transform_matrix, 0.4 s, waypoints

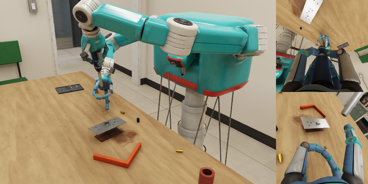R 431 -158 857, 49 71 -50, 73 -65 -20, 0, tips 0 -5 111, 76 0 122, 0 6 111, -75 0 122. L 489 -57 1069, -28 -41 -87, 96 -6 -28, 24, tips 0 17 121, 18 0 122, 0 -20 122, -19 0 122. Base. Camera 860 783 1315, -51 -77 -38, -83 55 1
right matrix: 0.467 0.734 0.493 0.431 0.271 -0.650 0.710 -0.158 0.842 -0.198 -0.502 0.857; gripper: 0.000; thumb: 0.000 -0.005 0.111; index: 0.076 0.000 0.122; middle: 0.000 0.006 0.111; ring: -0.075 0.000 0.122
left matrix: -0.067 0.957 -0.281 0.489 0.908 -0.058 -0.415 -0.057 -0.413 -0.283 -0.866 1.069; gripper: 0.024; thumb: 0.000 0.017 0.121; index: 0.018 0.000 0.122; middle: 0.000 -0.020 0.122; ring: -0.019 0.000 0.122
base: 0.000 0.000 0.000

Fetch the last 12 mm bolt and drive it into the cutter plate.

right matrix: 0.467 0.734 0.494 0.430 0.271 -0.650 0.710 -0.158 0.842 -0.198 -0.502 0.857; thumb: 0.000 0.000 0.108; middle: 0.000 -0.003 0.104
left matrix: -0.097 0.954 -0.283 0.488 0.910 -0.030 -0.414 -0.058 -0.403 -0.298 -0.865 1.065; gripper: 0.009; thumb: 0.000 -0.011 0.101; index: -0.020 0.004 0.090; middle: -0.001 0.018 0.091; ring: 0.020 0.004 0.088
base: 0.000 0.000 0.001
